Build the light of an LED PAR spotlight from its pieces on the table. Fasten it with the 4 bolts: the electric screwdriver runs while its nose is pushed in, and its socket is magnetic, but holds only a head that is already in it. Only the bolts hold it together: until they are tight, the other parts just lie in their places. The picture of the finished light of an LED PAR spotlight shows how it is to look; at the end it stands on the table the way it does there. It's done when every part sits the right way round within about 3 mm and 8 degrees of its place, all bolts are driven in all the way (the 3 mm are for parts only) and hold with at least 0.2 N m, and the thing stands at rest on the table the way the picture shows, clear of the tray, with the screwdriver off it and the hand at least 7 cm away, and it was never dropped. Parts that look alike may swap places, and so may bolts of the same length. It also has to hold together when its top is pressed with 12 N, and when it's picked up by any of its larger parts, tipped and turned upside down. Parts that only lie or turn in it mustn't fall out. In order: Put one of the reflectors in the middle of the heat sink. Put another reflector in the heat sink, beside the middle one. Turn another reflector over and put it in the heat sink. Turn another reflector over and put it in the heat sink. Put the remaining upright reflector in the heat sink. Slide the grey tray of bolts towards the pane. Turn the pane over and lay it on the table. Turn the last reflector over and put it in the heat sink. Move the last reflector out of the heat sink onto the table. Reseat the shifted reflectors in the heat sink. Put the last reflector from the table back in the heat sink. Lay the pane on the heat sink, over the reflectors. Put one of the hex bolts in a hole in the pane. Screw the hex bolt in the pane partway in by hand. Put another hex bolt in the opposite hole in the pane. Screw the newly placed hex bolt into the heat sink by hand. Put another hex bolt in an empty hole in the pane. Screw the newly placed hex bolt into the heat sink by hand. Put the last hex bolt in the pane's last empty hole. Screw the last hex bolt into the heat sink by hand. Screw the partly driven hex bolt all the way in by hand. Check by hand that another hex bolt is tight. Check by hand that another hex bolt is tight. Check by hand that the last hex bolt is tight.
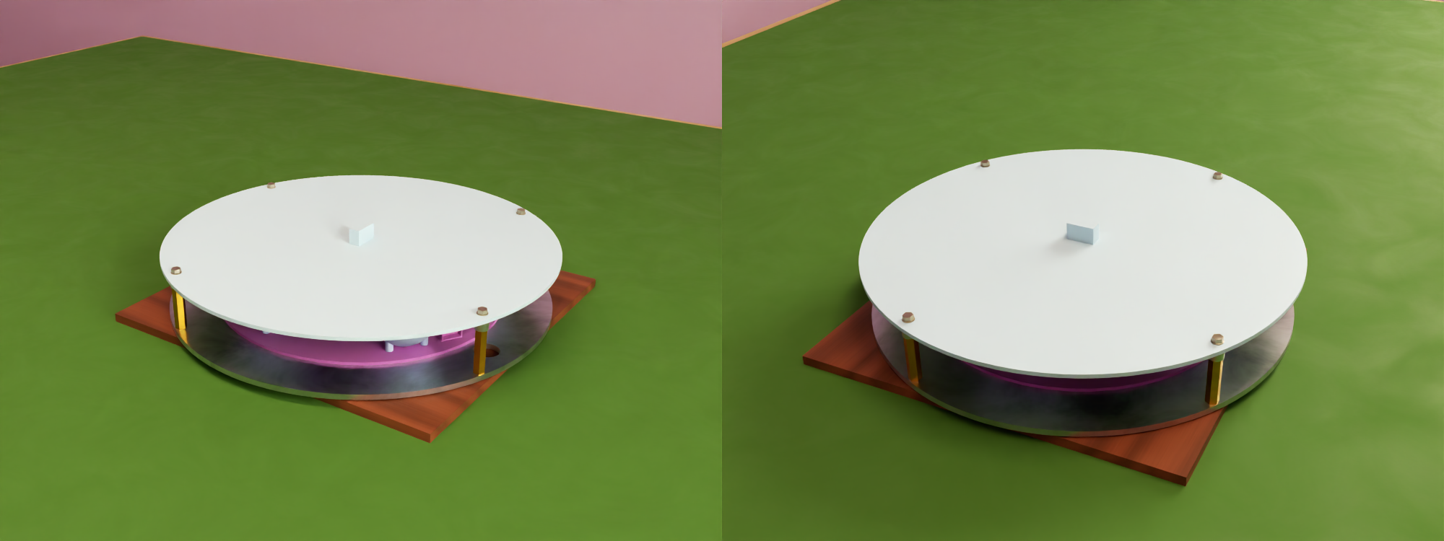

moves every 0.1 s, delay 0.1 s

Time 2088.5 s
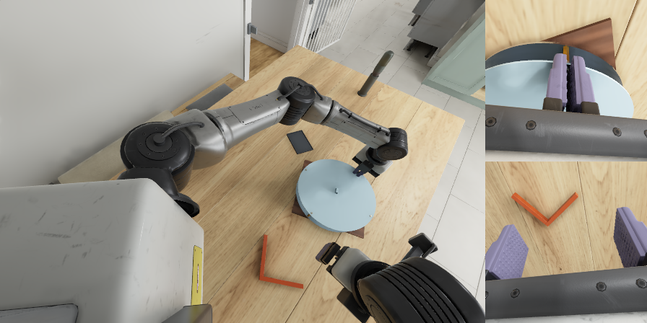C560 R550605246513598512570500428094e568577165 L611658328501600501562500422005e534591349

hold
hold
hold
hold
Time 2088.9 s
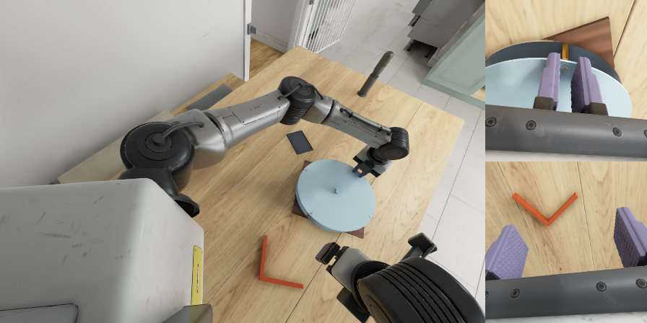C560 R550605246513598512570500428094e568577165 L611658328501600501562500422016e534591349

hold
hold
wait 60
L500499500500500500508
L498492500500501500500
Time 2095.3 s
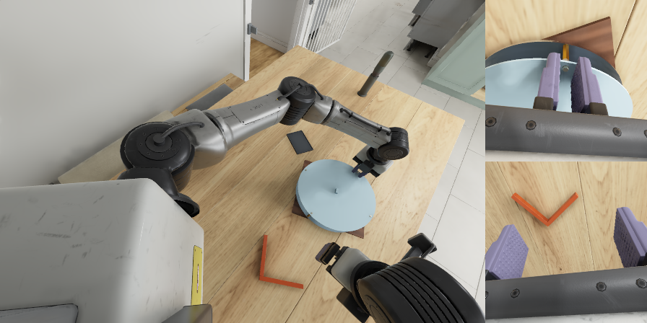C560 R550605246513598512570500428094e568577164 L611658328501600501562500422016e535591349

L495484500500503500500
L483483501500511500500
L469488501500520500500
L457494502500526500500e470490530
